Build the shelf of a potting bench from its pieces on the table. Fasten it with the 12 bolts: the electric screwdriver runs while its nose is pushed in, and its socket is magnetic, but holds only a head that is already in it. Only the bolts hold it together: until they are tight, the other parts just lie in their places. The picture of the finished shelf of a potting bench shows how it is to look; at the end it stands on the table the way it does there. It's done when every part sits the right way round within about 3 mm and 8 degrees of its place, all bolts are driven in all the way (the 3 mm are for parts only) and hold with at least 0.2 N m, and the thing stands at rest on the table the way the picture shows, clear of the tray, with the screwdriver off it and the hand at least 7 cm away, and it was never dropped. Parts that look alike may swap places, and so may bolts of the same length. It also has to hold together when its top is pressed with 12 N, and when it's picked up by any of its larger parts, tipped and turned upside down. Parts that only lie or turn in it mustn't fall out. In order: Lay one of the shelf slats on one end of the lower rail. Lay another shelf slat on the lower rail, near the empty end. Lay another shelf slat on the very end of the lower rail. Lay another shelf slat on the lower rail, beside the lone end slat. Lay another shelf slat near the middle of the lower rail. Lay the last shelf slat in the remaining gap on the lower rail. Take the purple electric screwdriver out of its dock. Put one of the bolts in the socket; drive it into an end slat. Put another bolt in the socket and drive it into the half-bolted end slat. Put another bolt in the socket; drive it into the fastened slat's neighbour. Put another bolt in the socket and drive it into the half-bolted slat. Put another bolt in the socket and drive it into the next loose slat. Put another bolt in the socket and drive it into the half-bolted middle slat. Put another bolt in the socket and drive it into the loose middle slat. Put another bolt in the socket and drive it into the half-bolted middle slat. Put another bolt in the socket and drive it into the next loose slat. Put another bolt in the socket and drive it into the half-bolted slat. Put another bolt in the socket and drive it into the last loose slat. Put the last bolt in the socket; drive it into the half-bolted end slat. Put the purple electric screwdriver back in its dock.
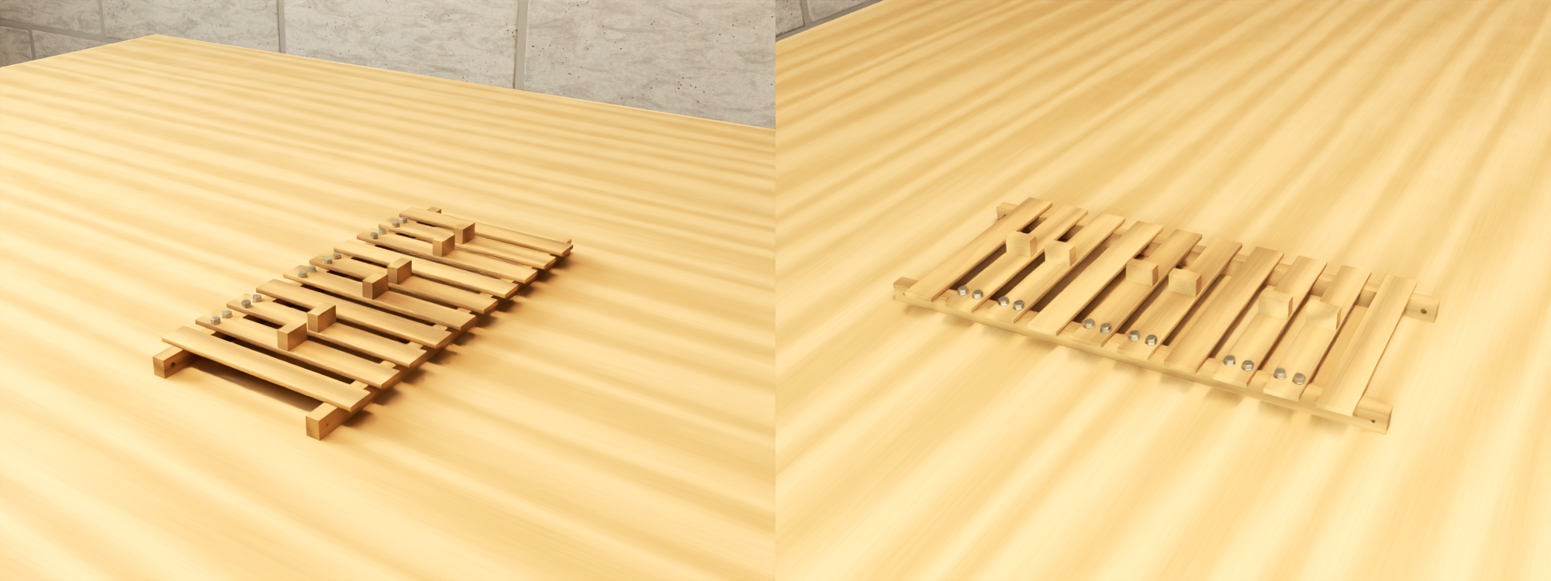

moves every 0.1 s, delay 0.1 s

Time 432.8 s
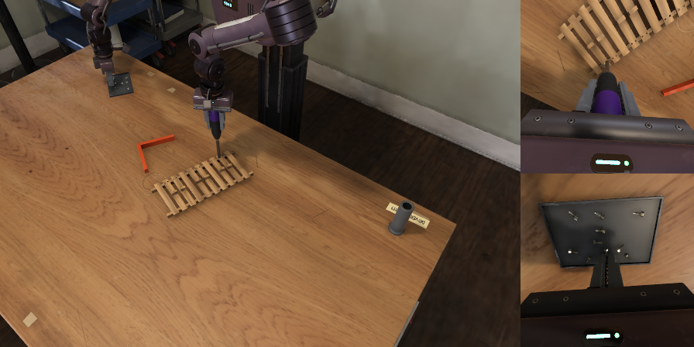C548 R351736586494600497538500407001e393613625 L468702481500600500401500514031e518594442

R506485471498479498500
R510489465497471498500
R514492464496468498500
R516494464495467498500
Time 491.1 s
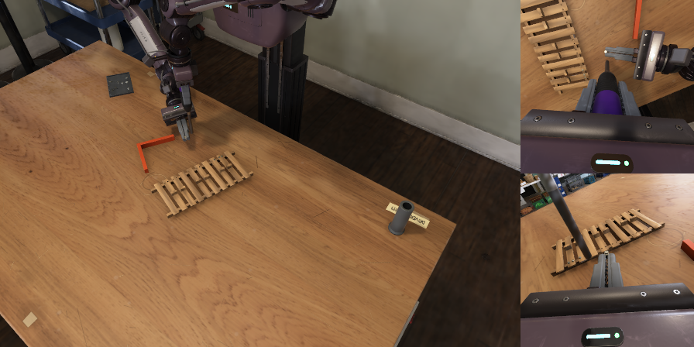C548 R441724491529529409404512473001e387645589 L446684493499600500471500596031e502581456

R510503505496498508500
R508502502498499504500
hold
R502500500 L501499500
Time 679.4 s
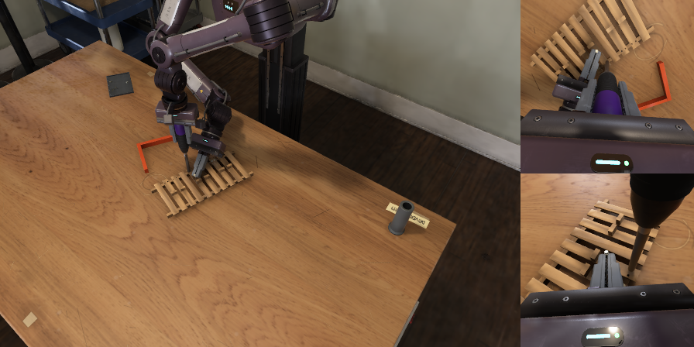C548 R450734458466557425409500541001e418677562 L444701465500600499401500514031e506596447

hold
L500503501
hold
hold
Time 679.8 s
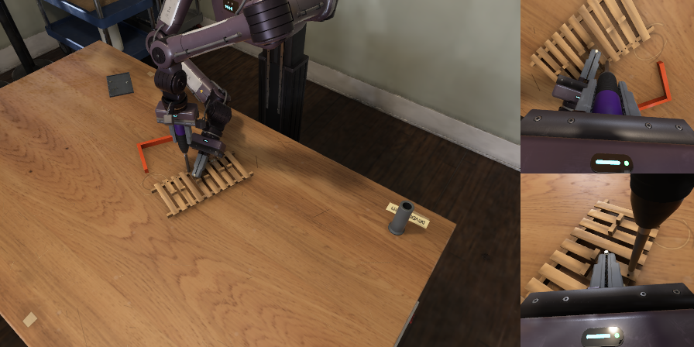C548 R450734458466557425409500541001e418677562 L444702465500600499401500514031e506596447

hold
hold
hold
hold
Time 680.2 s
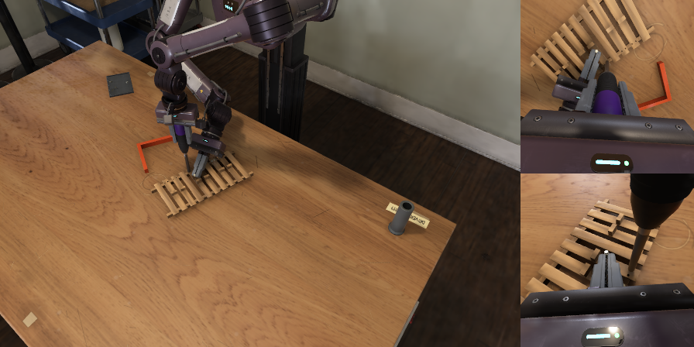C548 R450734458466557425409500541001e418677562 L444702465500600499401500514031e506596447

hold
L500503501
hold
hold
hold
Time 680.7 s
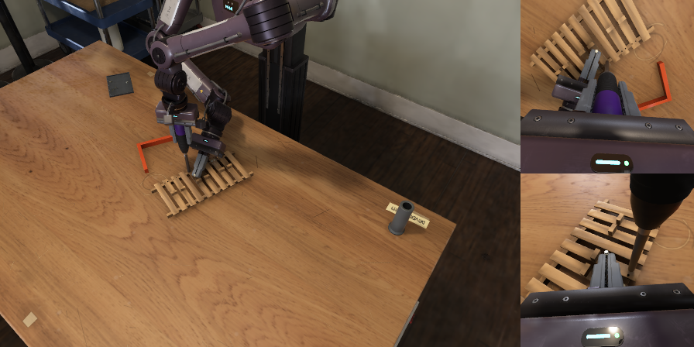C548 R450734458466557425409500541001e418677562 L444702465500600499401500514031e506596447

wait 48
L500502501
L500501501
L500500501e499498500
L500498501
L500497501
L500495501
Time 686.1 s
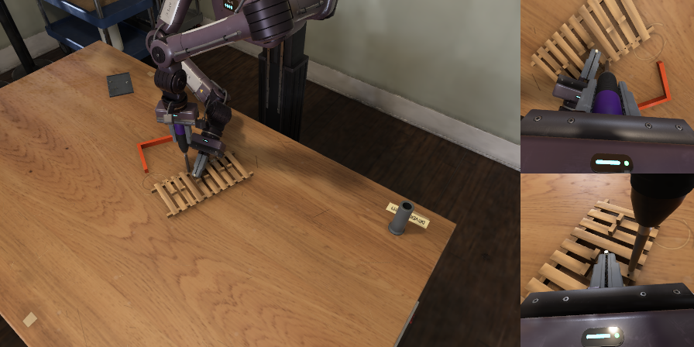C548 R450734458466557425409500541001e419676562 L444701465500600499401500514031e506595448

L500490501
R500502501 L500485501
R500500501 L501484501
R500498501 L500487501500501500500
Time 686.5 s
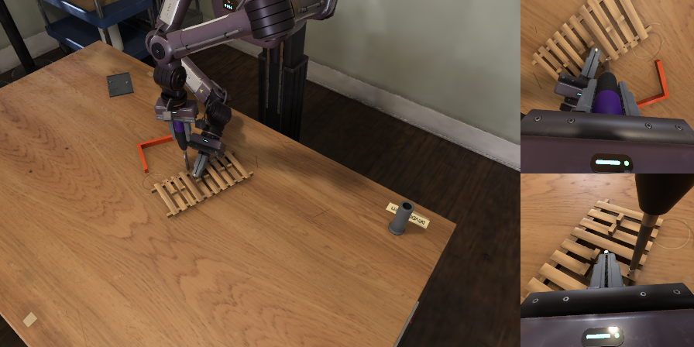C548 R450734458466557425409500541001e419676562 L444698465500600500401500514031e507593447

R500495501 L500488502500503500500
R502492501 L501485508500508500500
R506490504499499500500 L502483515500516500500
R513489509499498500500 L502483522500524500500
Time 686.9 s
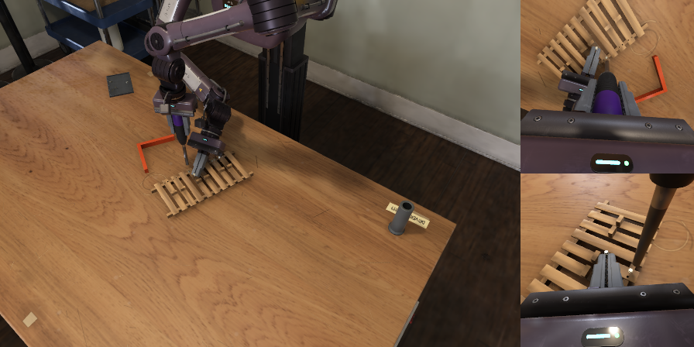C548 R451732458466558426409500541001e418676562 L444692466500600500402500520031e509590448

R520488516499495500500 L502485527500529500500e493484511
R524490524499491499500 L502487529500531500500
R523493530498487499500 L502489529500532500500
R519496533496485499500 L501490529500532500500
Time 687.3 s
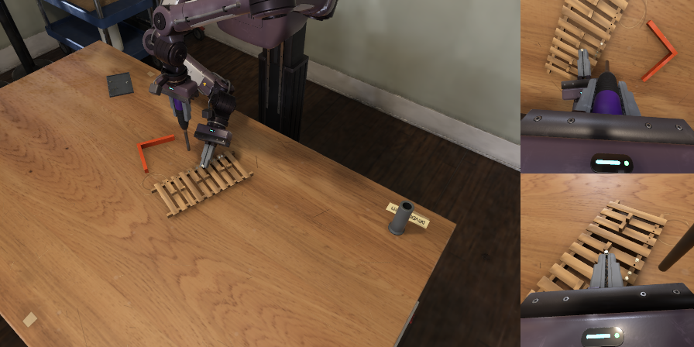C548 R458728464473557422406501533001e416675564 L445686477500600500418500558031e507583452

R512498533495483499500 L501491527500530500500
R505499533493482499500 L501493524500527500500
R499498533492482499500 L502496520500523500500
R493498531491483499500 L502499516500517500500
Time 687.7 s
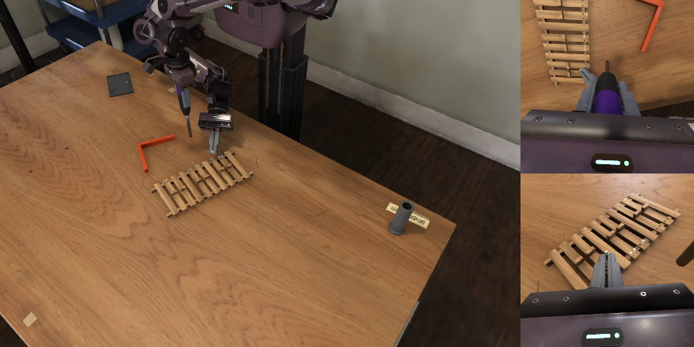C548 R464726479494551414400504509001e405670576 L445682488500600500453500588031e504579456

R487499528490483500500 L501502511500512500500e494497506
R481500525489484500500 L501505505
R476500521490487500500e481475516 L502504502
R475499513491490501500 L502502500
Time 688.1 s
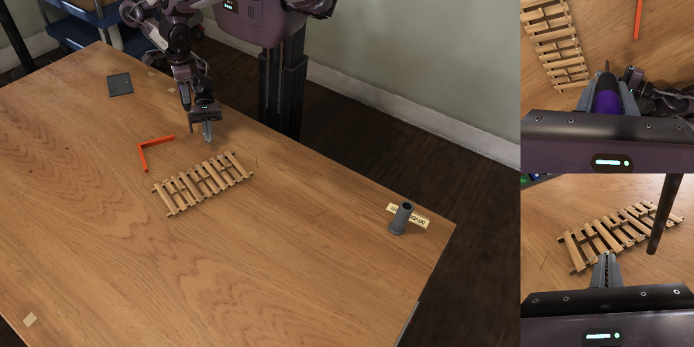C548 R458726491517538409401503483001e394658588 L445684493500600500470500596031e501577459

R476499505493493501500
R480500500496495500500
R485500496498497500500 L502498501500501500500
R492499494
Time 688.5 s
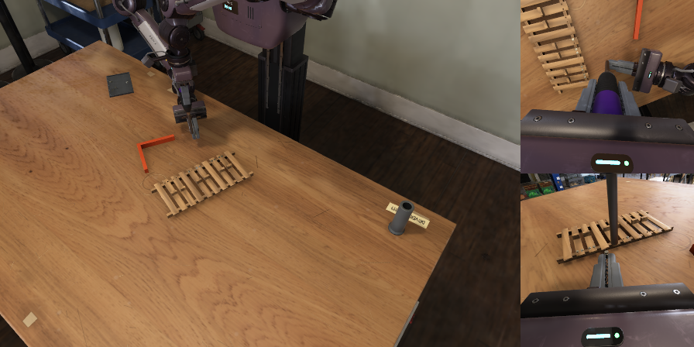C548 R447726495528528408404500471001e390651591 L445684493500600500470500595031e501578459

R497499495499500501500
L502499500
hold
hold
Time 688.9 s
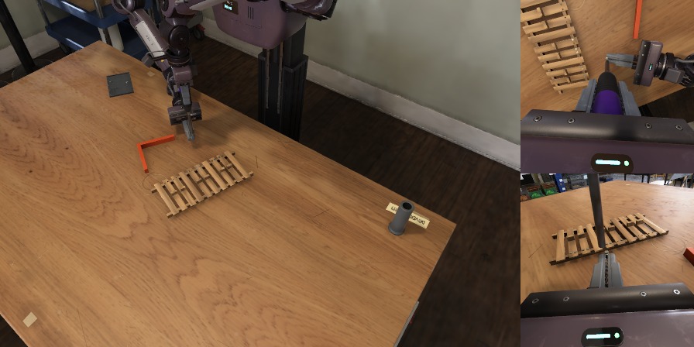C548 R445726493528527408404499470001e389650591 L445684493500600500471500596031e501578459

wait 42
L500501500
L499503499
L499504499
L500503499
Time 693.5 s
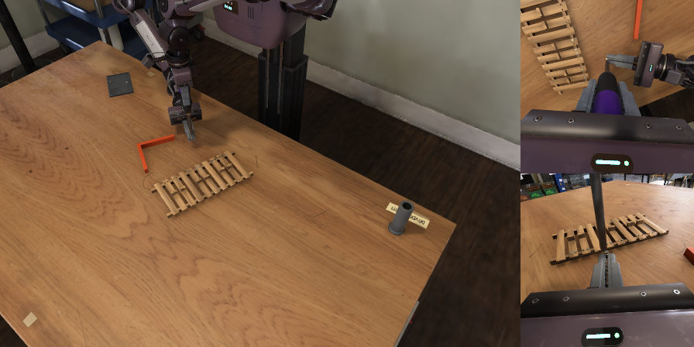C548 R445726493528527408404499470001e389650591 L445685493500600500471500596031e500579459

L501502499
L501501500
L501501500
hold
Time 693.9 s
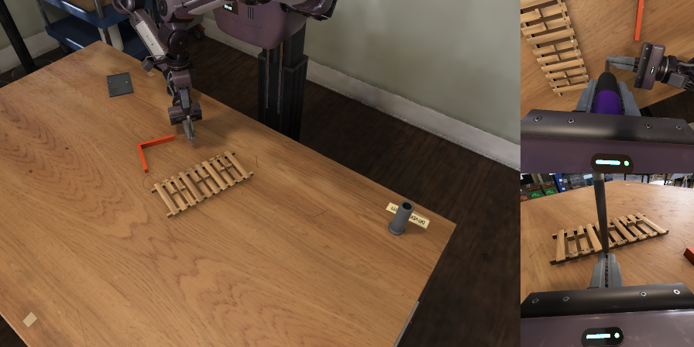C548 R445726493528527408404499470001e389650591 L445687493500600500471500596031e500580459

hold
hold
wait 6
L502500500500492501500
L502500500500479501500
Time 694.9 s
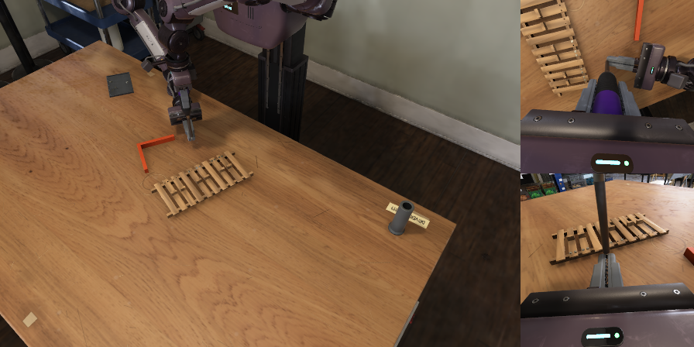C548 R445726493528527408404499470001e389650591 L444687493500600500471500596031e500580459

L502500500500467500500e499508496
L501499500500457500500
R501499501 L502499500500452500500
L502499500500450500500
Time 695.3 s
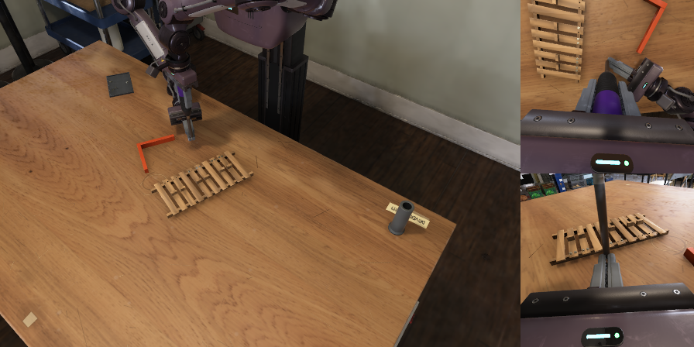C548 R445726493528527408404499470001e389650591 L445688493500600500431500572031e500583456

L502499500500453500500e500511494
L502499500500459500500
L502499501500468500500
L502499501500478500500
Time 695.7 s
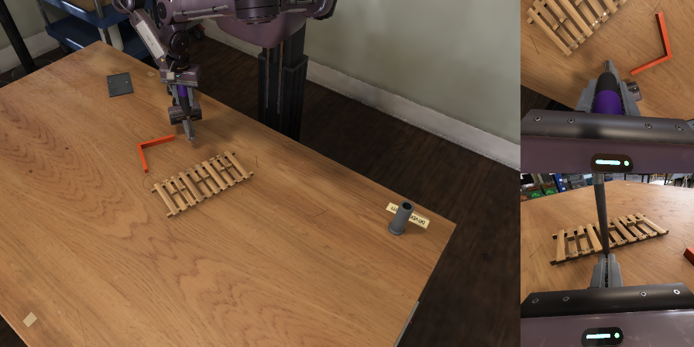C548 R445726493528527408404499470001e390650591 L445688493500600500401500510031e501589453

hold
L502499500500503500500
L502499500500508500500
hold
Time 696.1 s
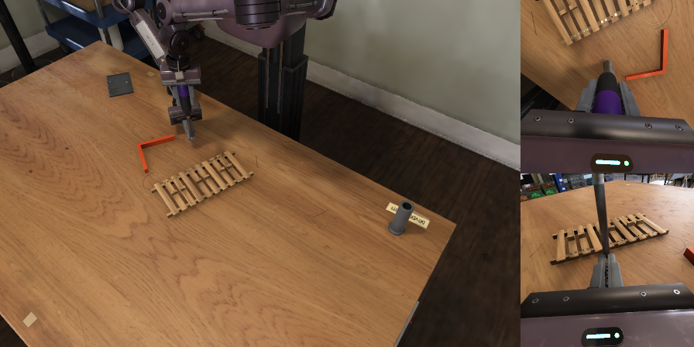C548 R445726493528527408404499470001e390650591 L445688493500600500400500494031e501590453

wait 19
R501500500500500500515
R501500500500500500507
hold
hold
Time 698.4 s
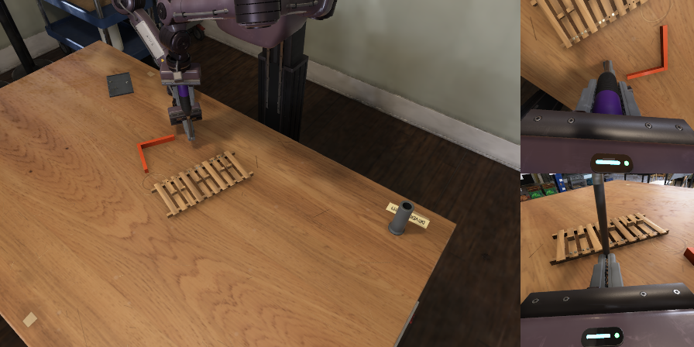C548 R445726493528527408404500470001e390650591 L445688493500600500400500498031e501590453

L501498500
hold
R501499501
R500499503
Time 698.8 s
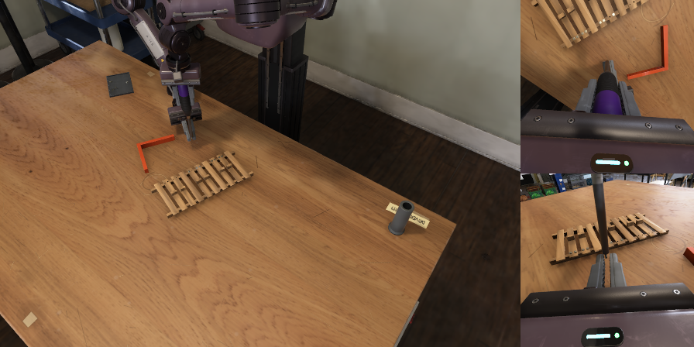C548 R445726493528527408404500470007e390650591 L445688493500600500400500498031e500590453

R499499506
R498499510
R496500516 L502497500
R494500523 L502493499500501500500
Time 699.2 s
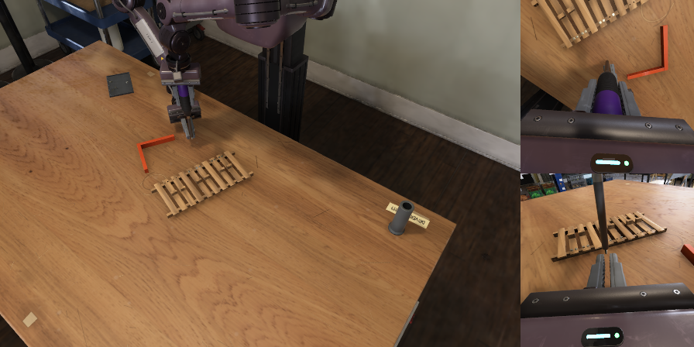C548 R443726497528527408404500470007e389649592 L445688493500600500400500498031e500590453

R489500528503502495500 L502492493500502500500
R483500531509506486500 L502493484500503500500
R479500530514509478500 L503497472500505501500
R477500527517511474500 L504502462500506501500
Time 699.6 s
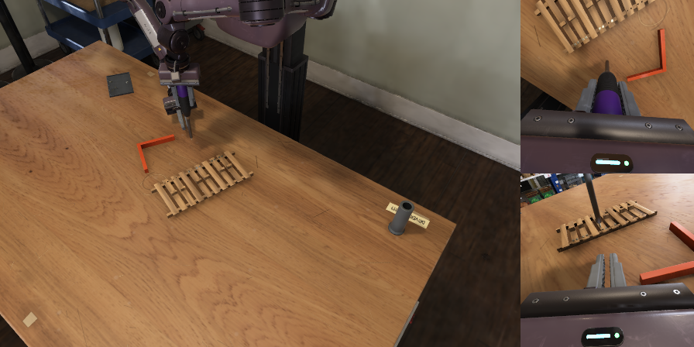C548 R437726509527532409404516477007e389643601 L445685488500600500400500502031e503589452

R477500523518513472500 L505505461500506500500e514498493
R477500521519514472500 L504505466500506500500
R476500522519516473500 L504505473499505500500
R476500523518517473500 L503507480499504500500
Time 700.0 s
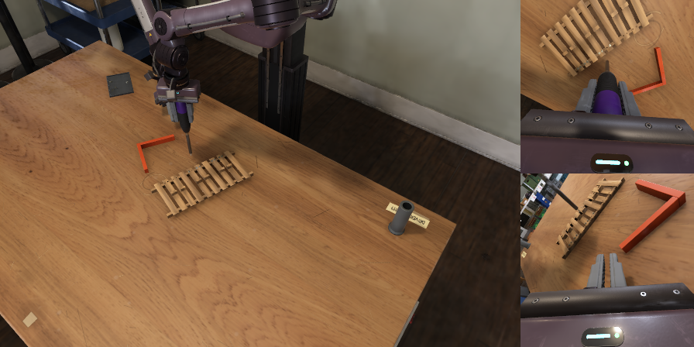C548 R426726519525545414418557506007e389632612 L446688471500600500401500511031e510588448

R477499522518518473500 L503508488
R477500522518520474500 L502506495
R477500521518521475500 L502504499
R478500521517522475500
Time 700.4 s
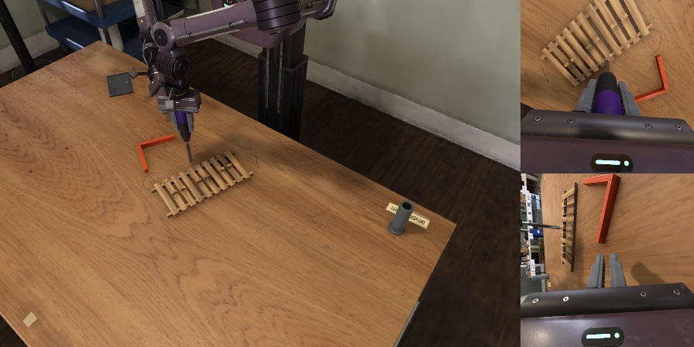C548 R416727530522558421455577544007e391622621 L446691467500600500401500513031e511590447

R477499521517523476500
R477500522517524477500
R476500522516525478500
R476500521516526478500e509491512
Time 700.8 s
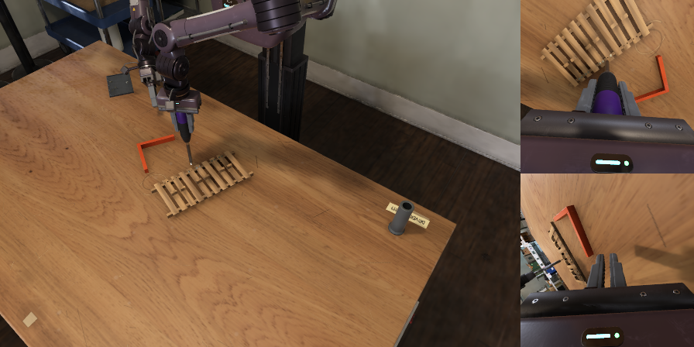C548 R405727539519569430504571571007e395614627 L447692467500600500401500513031e511590447

R476500521516527479500
R476499521515527480500
R477499522515528481500
R477499522515530482500
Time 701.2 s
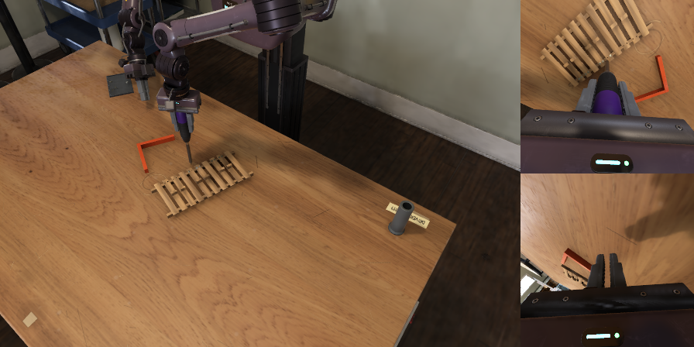C548 R394727549515578440554545572007e399610632 L446692467500600500401500513031e511590447

R476499522515531484500
R477500522514531485500e504500504
R477500522513532485500
R476499522513532486500
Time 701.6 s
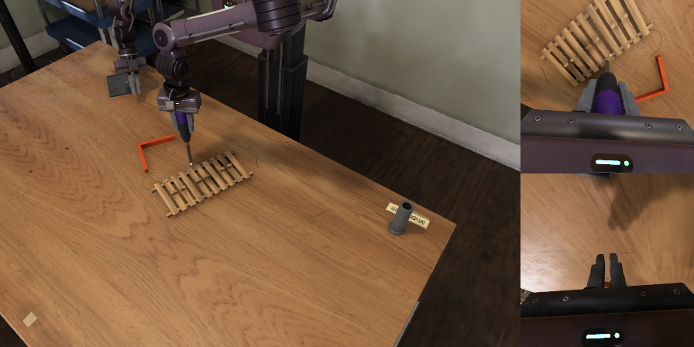C548 R383727559510587451589513543007e402608635 L446692467500600500401500513031e511590447

R476499522513533487500
R476499521512534489500
R477499521512534490500
R476498521511534491500
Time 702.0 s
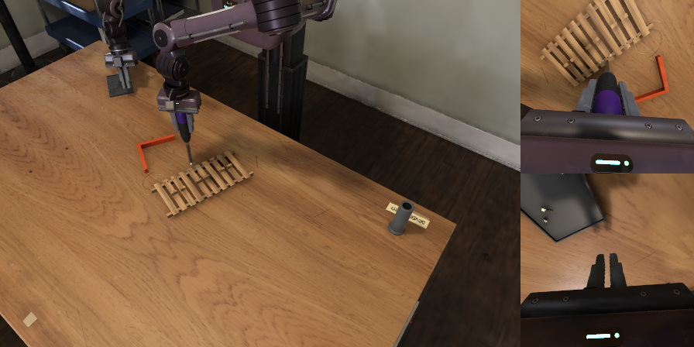C548 R372727569506593464599491494007e402608635 L446692467500600500401500513031e511590447

R476498521511535492500
R477499521510536494500
R477500521510536495500
R476499522510536496500
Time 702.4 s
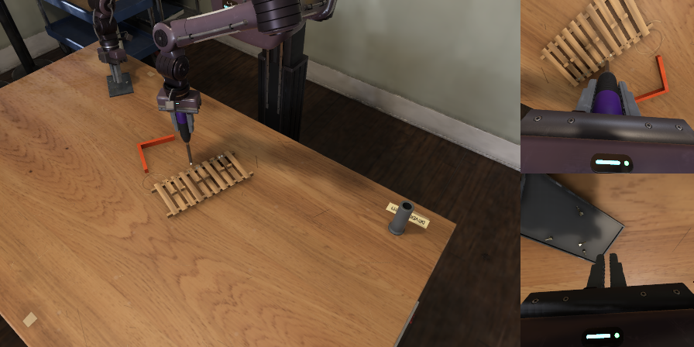C548 R362727578501597477580485442007e401609634 L446692467500600500401500513031e511590447

R476499522509536497500
R477500522508536499500
R479500520507534500500
R481500518506530500500
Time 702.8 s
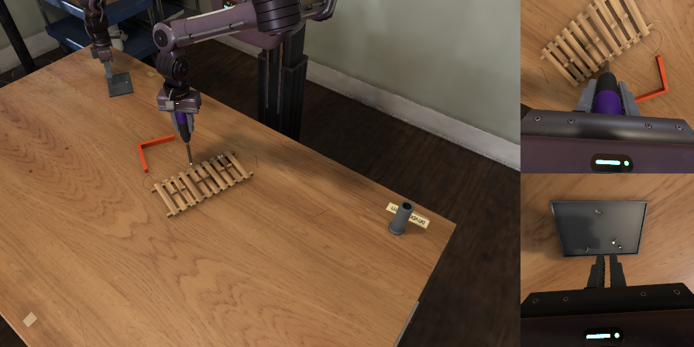C548 R351727588496599491536492407007e399610632 L446692467500600500401500513031e511590447

R485502515505525501500
R489503512504520502500
R494504508503513501500
R497505505501506501500
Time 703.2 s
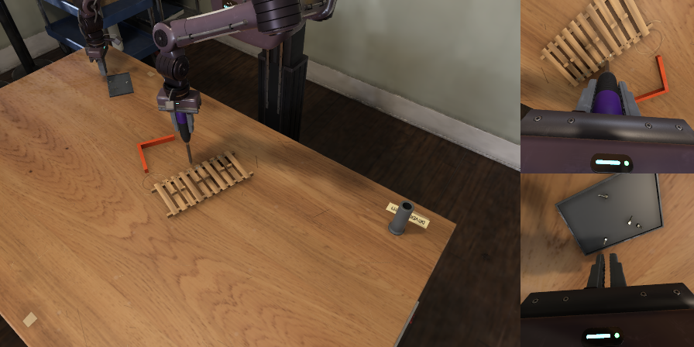C548 R344728594493600499502499400007e397612630 L446692467500600500401500513031e511590447

R500504502500502501500
hold
hold
R501499500
hold
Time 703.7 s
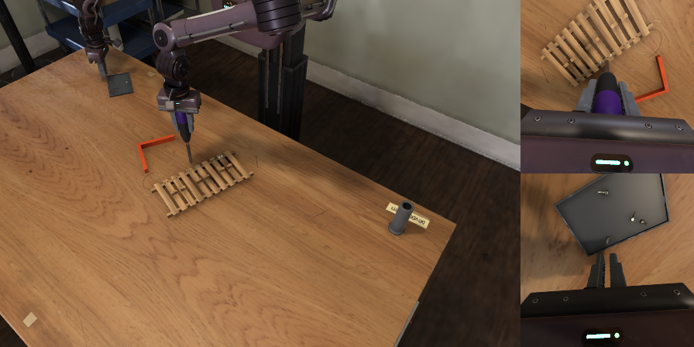C548 R344730595493600500498500400007e396613629 L446692467500600500401500513031e511590447

hold
hold
hold
hold
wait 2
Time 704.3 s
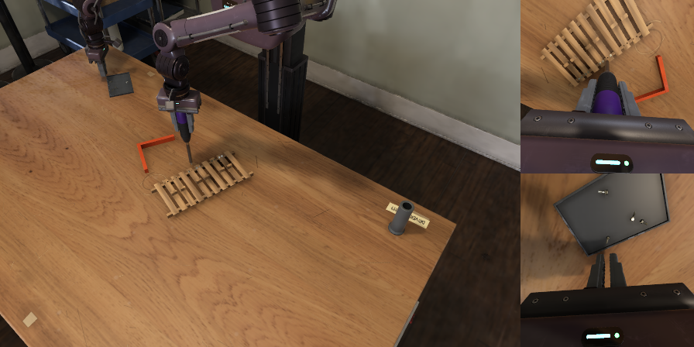C548 R344730595493600500499500400007e396613629 L446692467500600500401500513031e511590447

hold
hold
hold
hold
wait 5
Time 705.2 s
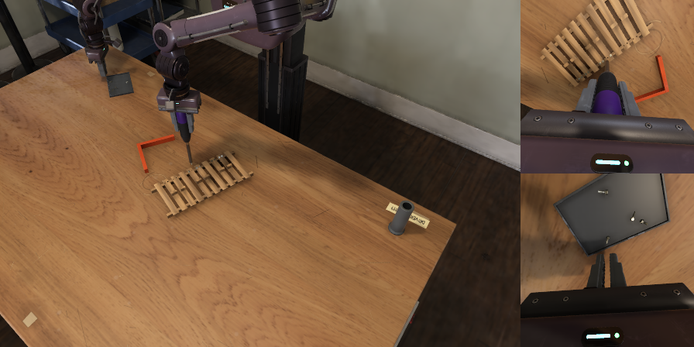C548 R343730595493600500499500400007e396613629 L446692467500600500401500513031e511590447

hold
hold
hold
hold
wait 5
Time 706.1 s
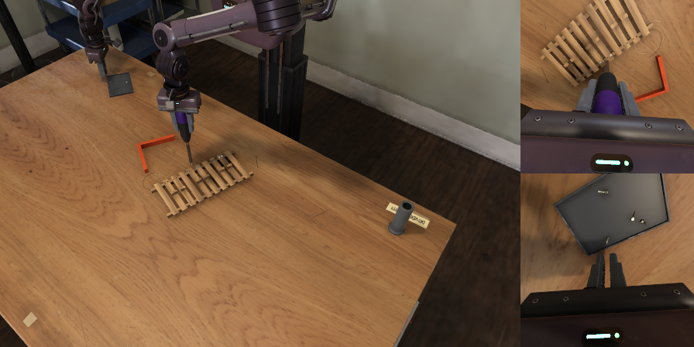C548 R344730595493600500499500400007e396613629 L446692467500600500401500513031e511590447

hold
hold
hold
hold
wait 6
